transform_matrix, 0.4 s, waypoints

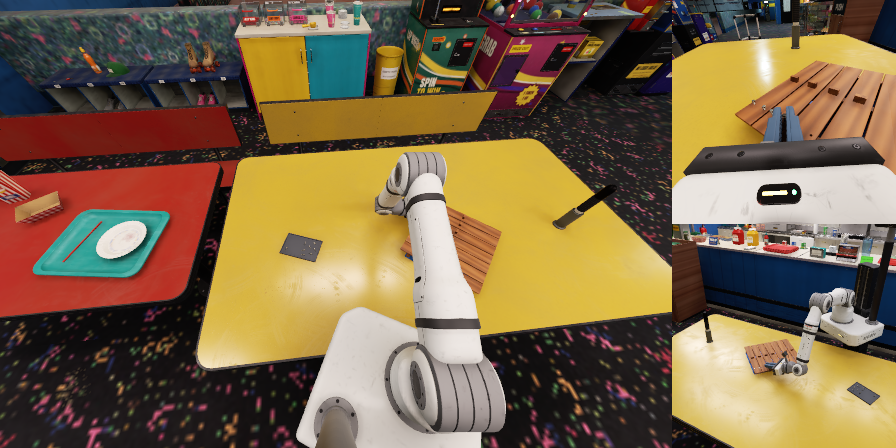R 681 25 48, 42 -87 -26, -90 -44 4, 6. Base. Head 22 55. Camera -10 177 785, 53 22 -82, 38 -92 0
matrix: 0.146 -0.898 0.416 0.681 -0.220 -0.440 -0.871 0.025 0.965 0.036 -0.262 0.048; gripper: 0.006
base: 0.000 0.000 0.000
head: 0.391 0.959

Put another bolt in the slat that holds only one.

matrix: 0.146 -0.896 0.419 0.679 -0.221 -0.442 -0.869 0.025 0.964 0.034 -0.263 0.047; gripper: 0.000
head: 0.390 0.958
